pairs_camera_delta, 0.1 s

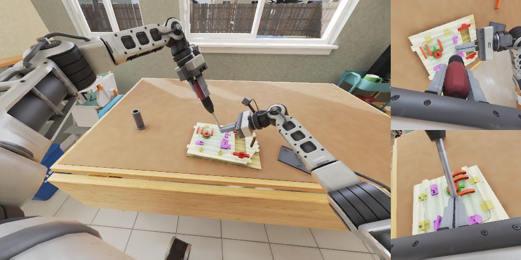R 121 -2 571, -77 23 59, 34 -63 70, 1. L 27 -138 493, 47 75 46, 60 10 -79, 34. Base. Head 20 42. Camera 458, 0 -74 -67

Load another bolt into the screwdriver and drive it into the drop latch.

R: rotation rx=+0.1 ry=-0.1 rz=+0.1 grip=+14 | L: position x=+0 y=+0 z=-1 rotation rx=+0.1 ry=-0.1 rz=+0.1 grip=-34 | base forward=+0 left=+0 turn_left=+0.0
